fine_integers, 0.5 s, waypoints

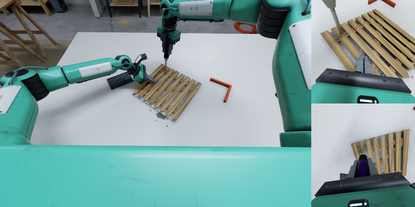R 726 -56 171, 1 0 -100, -64 -77 -1, 30. L 628 24 36, 7 -71 -70, -100 -9 0, 2. Base. Camera 122 2 601, 52 0 -85, 1 -100 0
72600,-5641,17083,-29460,10736,-160,2955,62841,2366,3604,18458,-16902,7712,171,0,0,0

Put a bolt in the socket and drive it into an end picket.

72563,-5730,16449,-29644,10580,-9,0,62839,2375,3230,18511,-16947,7626,0,-29,-42,-4
